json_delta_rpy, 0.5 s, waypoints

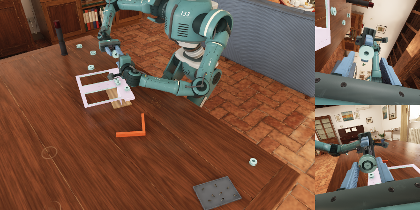R 436 -117 976, 26 96 0, 96 -26 5, 40. L 452 -64 977, -26 -97 1, -4 2 100, 57. Base. Camera 1012 867 1554, -51 -57 -64, -76 65 2

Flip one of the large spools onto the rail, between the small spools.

{"right": {"grip": 0.34}, "left": {"position": {"x": -9.8, "y": -33.3, "z": -2.3}, "rotation": {"roll": 0.0, "pitch": 0.0, "yaw": -0.1}}, "base": {"forward": 0.1, "left": 0.0, "turn_left": 0.0}}
